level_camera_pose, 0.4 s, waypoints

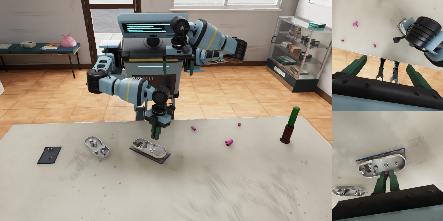R -48 687 856, -14 98 -15, 83 3 -56, 11. L 57 422 988, 0 100 0, -100 0 -6, 110. Camera 785, 0 54 84, 100 0 0
R488672464486598485583503444011 L514605497500600500400500494110

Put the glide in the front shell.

R499678453486596476585499447000
